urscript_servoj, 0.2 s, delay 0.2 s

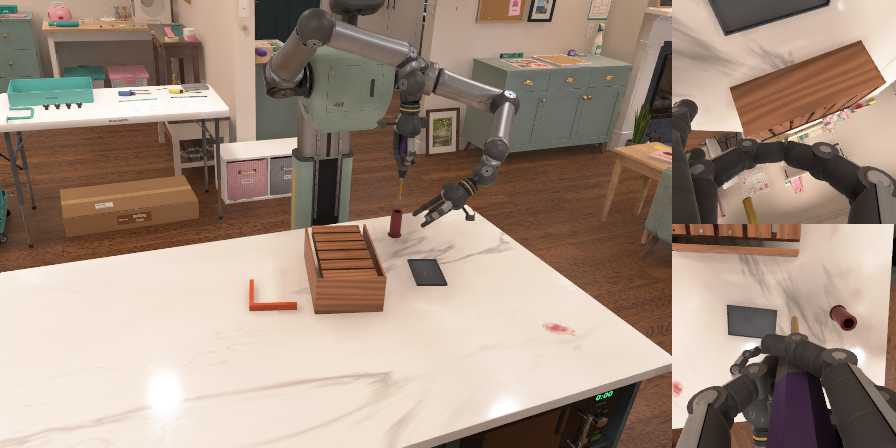R joints 127 5 -105 107 -67 29 21, 428 49 1096, 5 0 -100, -99 13 -5, 23, tips 0 -10 144, 23 -8 141, 0 31 146, -23 -9 141. L joints 69 58 -90 103 -36 27 -74, 499 106 922, -1 -83 -56, 86 -29 42, 0, tips 0 9 128, 23 -78 145, 0 -5 130, -23 -78 145. Torso joints 757. Base. Camera 1864 -815 1729, -81 36 -46, 38 92 5
servoj([2.2187, 0.0803, -1.8387, 1.8749, -1.1740, 0.5019, 0.3730]) # right
rq_move(208) # right
set_thumb([0.000, -0.010, 0.144]) # right
set_index([0.023, -0.008, 0.141]) # right
set_middle([0.000, 0.031, 0.146]) # right
set_ring([-0.023, -0.009, 0.141]) # right
servoj([1.2042, 1.0182, -1.5786, 1.7953, -0.6297, 0.4646, -1.2920]) # left
rq_move(255) # left
set_thumb([0.000, 0.009, 0.128]) # left
set_index([0.023, -0.078, 0.145]) # left
set_middle([0.000, -0.005, 0.130]) # left
set_ring([-0.023, -0.078, 0.145]) # left
set_torso([0.757])
set_base([0.000, 0.000, 0.0000])

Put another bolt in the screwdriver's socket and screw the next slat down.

servoj([2.2183, 0.0827, -1.8394, 1.8732, -1.1737, 0.5043, 0.3690]) # right
rq_move(238) # right
set_thumb([0.000, 0.014, 0.129]) # right
set_middle([0.000, -0.005, 0.132]) # right
servoj([0.8338, 1.0888, -1.4779, 1.8004, -0.2321, 0.7562, -0.9707]) # left
set_thumb([0.000, 0.006, 0.126]) # left
set_index([0.023, -0.079, 0.145]) # left
set_middle([0.000, 0.001, 0.126]) # left
set_base([0.000, 0.000, -0.0002])
